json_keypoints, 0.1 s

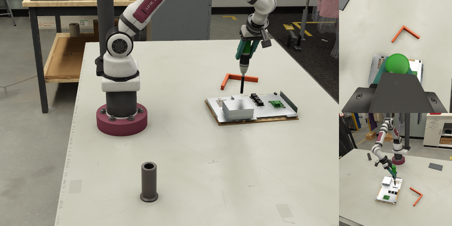R 435 121 950, -6 49 -87, 99 13 1, 33. Camera 1 -1324 1496, 11 88 -47, 99 -11 2
{"arm": {"points": [441.9, 61.5, 1054.2, 408.3, 117.4, 949.9, 461.0, 124.4, 950.3]}}

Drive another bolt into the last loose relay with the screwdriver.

{"arm": {"points": [403.0, 64.1, 1054.3, 377.3, 123.1, 950.6, 420.9, 125.8, 950.6]}}
